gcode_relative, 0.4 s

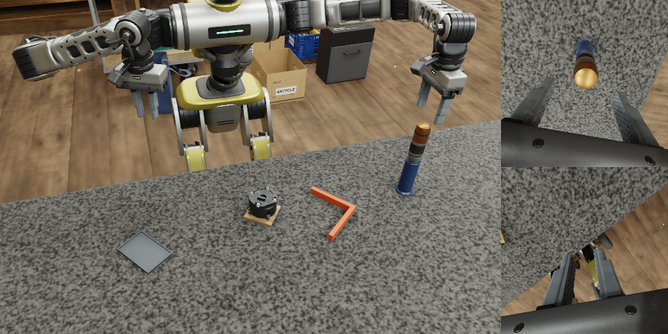R 314 -250 266, 0 0 -100, -42 -91 0, 24. L 470 423 268, -1 0 -100, -100 3 1, 70. Base. Camera 1242 -236 842, -74 20 -64, 25 97 1

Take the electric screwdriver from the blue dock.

T1 G91 G1 X0.1 Y-0.8 Z0.5
